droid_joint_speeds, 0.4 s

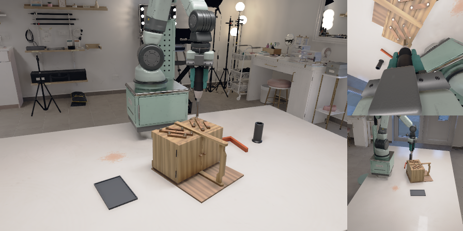R joints -79 9 -66 131 12 45 38, 303 69 313, 1 0 -100, -53 -85 0, 35. Camera 1160 -374 549, -87 35 -35, 37 93 2

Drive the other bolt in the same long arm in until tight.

[-0.11, -0.11, -0.03, 0.06, -0.13, -0.02, 0.16, 1.00]
